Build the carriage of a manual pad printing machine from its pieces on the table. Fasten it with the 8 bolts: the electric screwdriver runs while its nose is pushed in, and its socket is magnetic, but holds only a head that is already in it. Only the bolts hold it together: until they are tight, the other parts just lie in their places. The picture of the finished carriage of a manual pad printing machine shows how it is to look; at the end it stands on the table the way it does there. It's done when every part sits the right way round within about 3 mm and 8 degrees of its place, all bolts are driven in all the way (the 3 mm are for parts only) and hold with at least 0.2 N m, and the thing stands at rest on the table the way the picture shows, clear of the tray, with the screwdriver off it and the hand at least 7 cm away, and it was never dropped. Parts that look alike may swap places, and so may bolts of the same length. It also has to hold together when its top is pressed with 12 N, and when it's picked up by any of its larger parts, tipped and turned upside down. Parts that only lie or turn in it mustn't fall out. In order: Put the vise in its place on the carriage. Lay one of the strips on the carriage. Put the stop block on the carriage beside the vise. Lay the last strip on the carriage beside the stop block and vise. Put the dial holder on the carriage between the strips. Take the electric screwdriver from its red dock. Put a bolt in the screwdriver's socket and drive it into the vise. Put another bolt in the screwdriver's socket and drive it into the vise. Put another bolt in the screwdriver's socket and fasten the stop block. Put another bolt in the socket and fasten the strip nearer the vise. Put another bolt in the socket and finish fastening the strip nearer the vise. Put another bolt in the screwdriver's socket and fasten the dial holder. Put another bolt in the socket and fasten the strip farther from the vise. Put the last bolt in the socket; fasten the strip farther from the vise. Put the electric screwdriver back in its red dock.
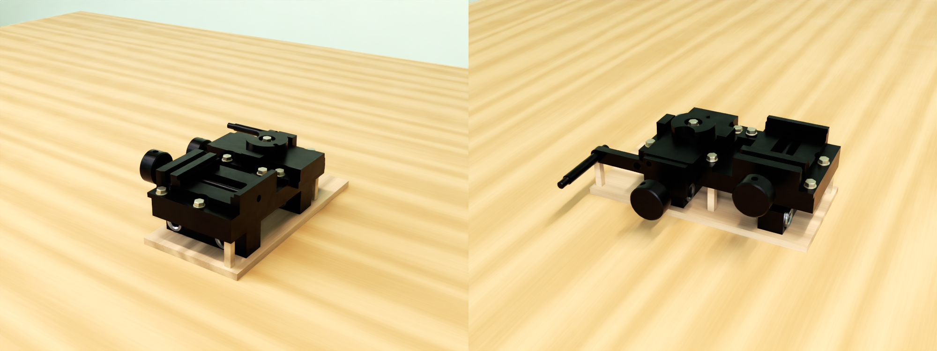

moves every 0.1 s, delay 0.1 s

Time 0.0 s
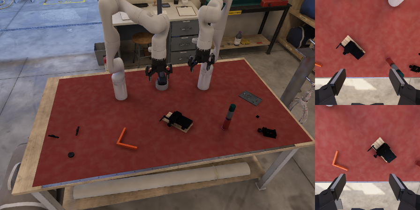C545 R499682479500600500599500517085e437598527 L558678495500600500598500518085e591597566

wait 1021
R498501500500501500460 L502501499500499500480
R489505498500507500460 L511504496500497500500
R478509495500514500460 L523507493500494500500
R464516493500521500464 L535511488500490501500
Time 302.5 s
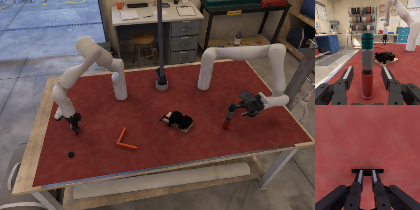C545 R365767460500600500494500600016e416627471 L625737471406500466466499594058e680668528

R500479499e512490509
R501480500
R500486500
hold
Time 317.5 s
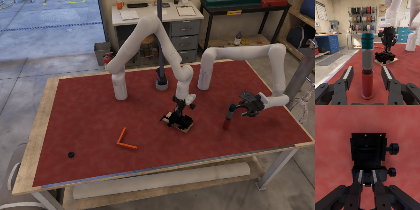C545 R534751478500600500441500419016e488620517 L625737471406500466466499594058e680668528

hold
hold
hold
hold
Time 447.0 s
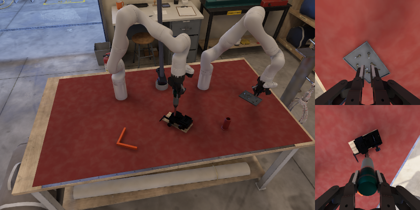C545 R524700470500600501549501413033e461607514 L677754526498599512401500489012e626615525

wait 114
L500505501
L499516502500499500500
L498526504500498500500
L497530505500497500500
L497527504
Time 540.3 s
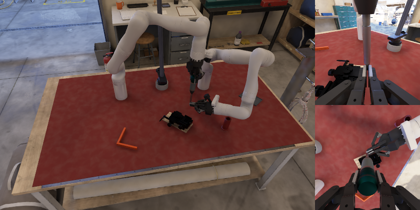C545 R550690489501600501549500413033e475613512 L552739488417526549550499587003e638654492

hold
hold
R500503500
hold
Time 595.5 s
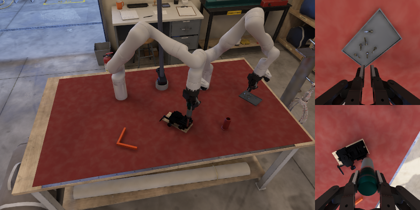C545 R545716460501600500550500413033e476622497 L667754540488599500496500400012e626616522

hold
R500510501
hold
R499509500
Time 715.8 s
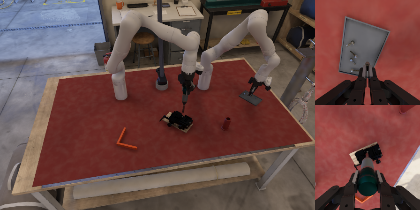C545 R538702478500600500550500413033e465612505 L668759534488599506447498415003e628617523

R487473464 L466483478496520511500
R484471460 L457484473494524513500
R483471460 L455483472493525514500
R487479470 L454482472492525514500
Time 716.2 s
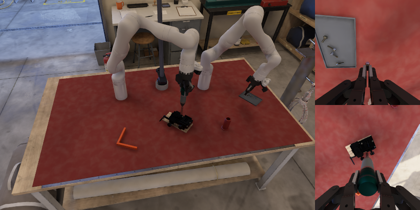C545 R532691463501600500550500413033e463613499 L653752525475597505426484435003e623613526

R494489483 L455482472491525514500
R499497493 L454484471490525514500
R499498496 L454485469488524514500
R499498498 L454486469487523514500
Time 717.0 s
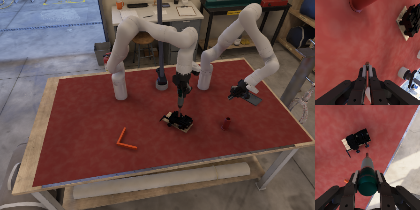C545 R529687455500600500550500413033e463615497 L614739501442581504419442507003e621612527

L454493470481520514500
L453496470480519514500
L452497469479518514500
L453499469479517514500e513518479
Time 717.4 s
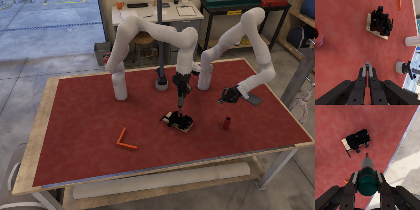C545 R529687455500600500550500413033e463615497 L594736488428570503439435546003e625617522

L453500469478517514500
L454501469477515514500
L456502470477514514500
L458503470476512513500
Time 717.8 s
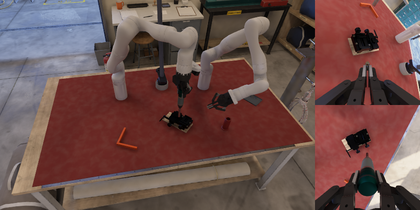C545 R529687455500600500550500413033e463615497 L575736476417555503467446577003e631626512

L458504471476511513500
L459504472476510512500e512532474
L458504473476509512500
L457503473477508512500
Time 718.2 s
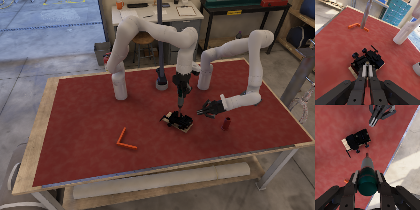C545 R529687455500600500550500413033e463615497 L557737464408540502490472595003e635639501

L457504474478506511500
L461504481484504508500
L466503490491501504500
L474501496
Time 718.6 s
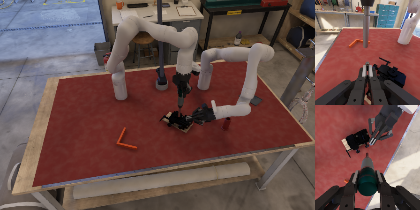C545 R529687455500600500550500413033e463615497 L539738456404527502501497600003e635651492

L480501499499499501500e491501494
L488501499
hold
hold
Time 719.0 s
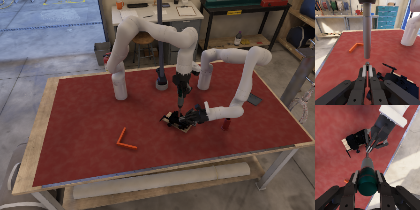C545 R529687455500600500550500413033e463615497 L532738455403526501501499600003e633651490

hold
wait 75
R501502500
R502505500
R502505501
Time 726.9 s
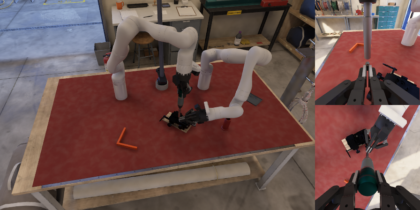C545 R529687455501600500550499413033e463615497 L532738455403526500500499600003e633651491

R501504501 L500499500
R501502500
R500502500
R500503500
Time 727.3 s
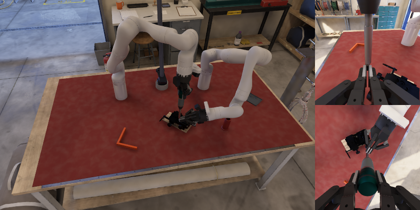C545 R530689456500600500550500413033e463615497 L532738455403526500500499600003e633651491

R500504500
R500504500
R500505500
R500505500
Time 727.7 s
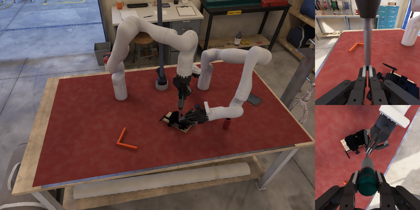C545 R530691456501600500550499413033e463615497 L532739455404526500500499600003e633651491

hold
hold
hold
hold
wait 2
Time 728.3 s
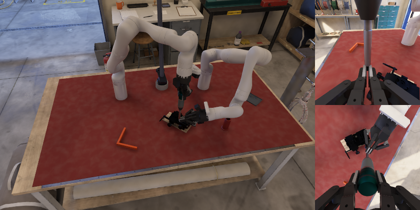C545 R530691456500600500550499413033e463615497 L532739455404527500500499600003e633651491

hold
hold
hold
hold
hold
L500499500
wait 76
R500502500 L500499500500500500506
R500501499
R500500499
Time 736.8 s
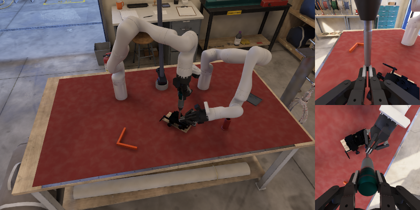C545 R530691456500600500550500413033e463615496 L532739455404527500500499600013e632651491

hold
L502501500
L505502500
R500498500 L511502500
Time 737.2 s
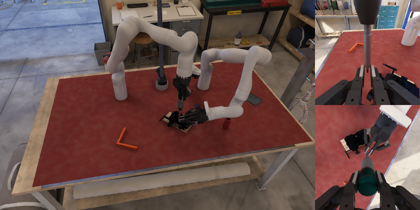C545 R530691455500600500550500413033e463615496 L532738455404527501500499600012e633651491

L519501500
R500501503 L529500502503499499500
R500506512 L539500509509498496500
R499512522 L546501517516495493500
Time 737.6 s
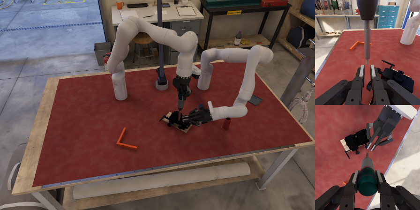C545 R530692456501600500550500413033e462614497 L542738456404528500499496600012e637648495

R499518532 L547502525522492490500
R499522535 L544502530526490488500
R499522530 L542501531527489488500
R498519519 L542502531527487488500e484468522
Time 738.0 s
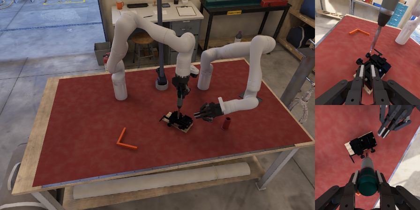C545 R530701469500600500550499413033e459610504 L561739466409542500484465592012e636635506

R500517510 L541502532526486487500
R500515504 L540502533526485487500
R500510501 L541504533525484487500
R498505500 L543505533525482487500
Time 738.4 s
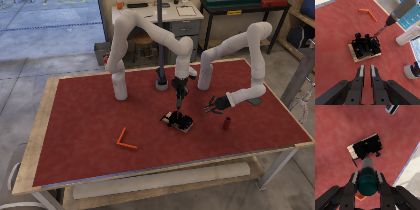C545 R529708473500600500550500413033e460610504 L579740480418557500457440568012e630623515

R499502499 L545504533524481486500
R500501499 L547505532524479486500
R500501499 L547506532523478486500
L547507532522476486500
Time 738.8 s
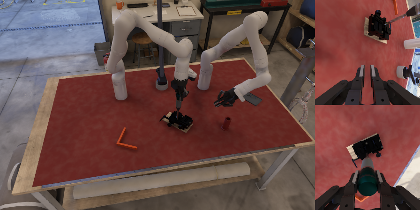C545 R529709473501600500550500413033e460610504 L599742493431572499431434528012e625616523

R500500500 L546506533521475486500
L545507534520474485500e485490509
L545507534518474485500
L545507533516473486500
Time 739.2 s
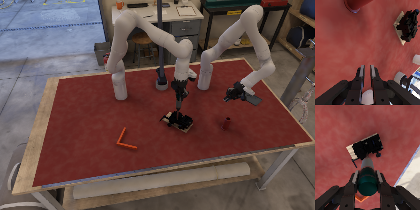C545 R529710473500600500550500413033e460610504 L618745507447585499417448481012e620611528

L547508533515472486500
L547509533514471486500
L547508534512470485500
L547507534511470485500e496499499
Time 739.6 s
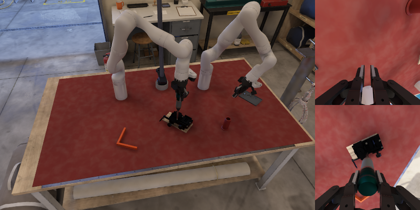C545 R529710473500600500550500413033e460610504 L638748520465594499426471439012e619610530

L547508534509470485500
L546509534508469486500
L547509534506468486500
L545507531504470486500
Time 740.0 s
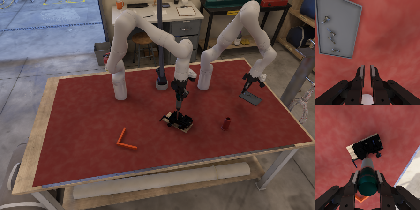C545 R529710473501600500550500413033e460610504 L658752534485599499458492410012e622611529

L536506526503476488500
L525504519502483492500
L513503510501492495500
hold
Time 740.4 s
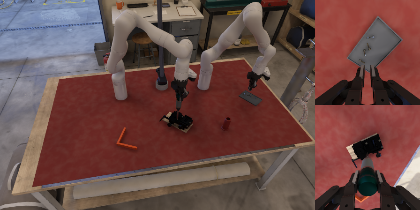C545 R529710473501600500550500413033e460610504 L672754544499600499487499401012e625612530

hold
L500499499500500500500
hold
hold
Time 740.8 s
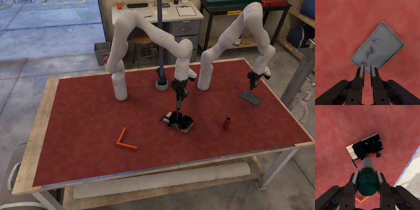C545 R529710473500600500550500413033e460610504 L672754545500600499488499401012e625612530

hold
hold
hold
hold
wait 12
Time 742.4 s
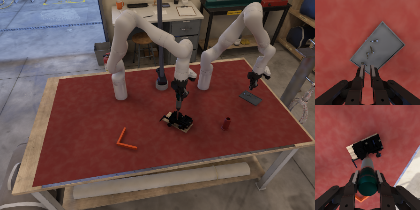C545 R529710473500600500550500413033e460610504 L672754544500600499488499401012e625612529

hold
hold
hold
hold
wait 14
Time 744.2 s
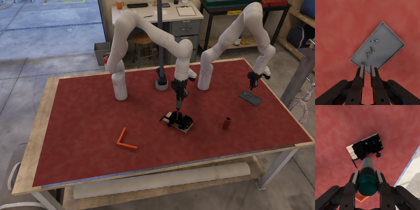C545 R529710473500600500550500413033e460610504 L672754544500600499488499401012e625612529

hold
hold
hold
hold
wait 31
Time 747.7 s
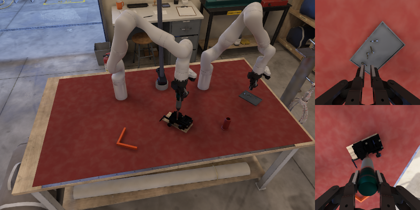C545 R529710473500600500550500413033e460610504 L672754544500600499488499401012e625612529

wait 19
R500501500
R500503500
R500503500
R500502500
R501502500
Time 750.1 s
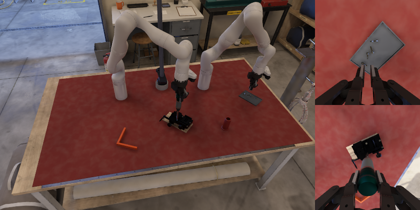C545 R529711473500600500550500413033e460610503 L672754544500600499488499401012e625612529

R500503500
hold
hold
hold
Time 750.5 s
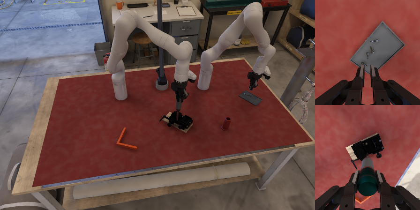C545 R529712473500600500550500413033e460611503 L672754544500600499488499401012e625612529

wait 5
R500501500
R500504500
R500506500
R500506500
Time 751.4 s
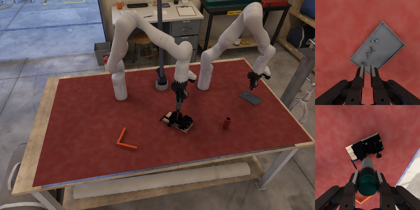C545 R529714473500600500550500413033e460611503 L672754544500600499488499401012e625612529

R501506500
R500507500
R500508500
hold
